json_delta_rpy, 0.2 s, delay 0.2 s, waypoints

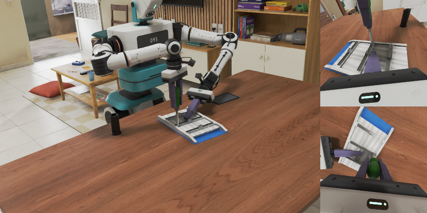R 468 -150 127, 1 0 -100, 21 -98 0, 35. L 450 -75 29, 19 -87 -46, -98 -21 -1, 0. Base. Camera 1553 -1097 722, -73 57 -39, 64 77 -7

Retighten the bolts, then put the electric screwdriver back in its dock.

{"right": {"position": {"x": 0.0, "y": -0.9, "z": -1.5}, "rotation": {"roll": 0.0, "pitch": -0.4, "yaw": -0.2}, "grip": 0.00}, "left": {"position": {"x": -0.5, "y": 0.9, "z": -3.4}, "rotation": {"roll": 0.5, "pitch": 0.3, "yaw": 0.0}}, "base": {"forward": -0.1, "left": 0.0, "turn_left": 0.0}}
